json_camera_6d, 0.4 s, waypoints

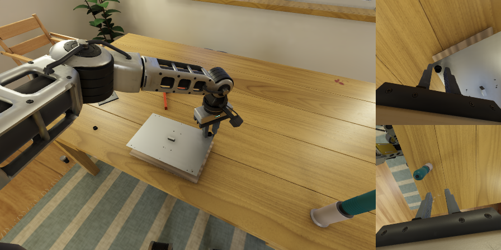R 441 71 270, 0 64 77, 42 -70 58, 30. L 78 25 575, 0 64 76, -90 33 -27, 27. Base. Head 5 50. Camera 533, 0 -64 -77
{"right": {"position": [0.441, 0.071, 0.270], "rotation": [-0.909, -0.319, 0.268, 0.417, -0.698, 0.582], "gripper": 0.030}, "left": {"position": [0.078, 0.025, 0.575], "rotation": [0.425, 0.692, -0.583, -0.905, 0.325, -0.274], "gripper": 0.027}, "base": [0.000, 0.000, 0.000], "head": [0.096, 0.872]}

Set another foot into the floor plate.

{"right": {"position": [0.440, 0.071, 0.270], "rotation": [-0.909, -0.318, 0.269, 0.417, -0.699, 0.582], "gripper": 0.030}, "left": {"position": [0.073, 0.016, 0.566], "rotation": [0.433, 0.690, -0.580, -0.901, 0.331, -0.279], "gripper": 0.027}, "base": [0.000, 0.000, 0.000], "head": [0.095, 0.871]}
